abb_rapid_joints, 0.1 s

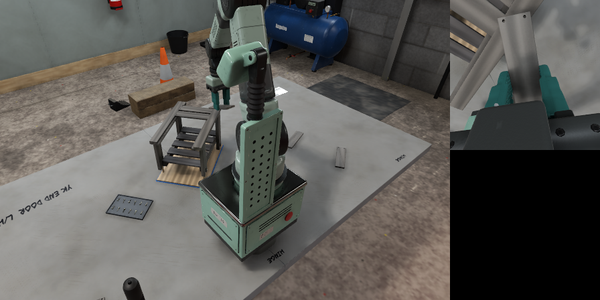R joints 20 20 0 118 -1 46 -16, 366 -171 1036, -7 0 -100, -6 -100 0, 37. Camera -491 473 1644, 63 -48 -61, -62 -79 -2
MoveAbsJ [20.0,19.8,-0.4,117.5,-1.5,46.3,-16.0], vmax, fine, tool0;
g_MoveTo 37.1;

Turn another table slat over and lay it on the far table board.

MoveAbsJ [20.4,18.7,2.4,119.7,-1.1,41.3,-22.5], vmax, fine, tool0;
g_MoveTo 27.1;
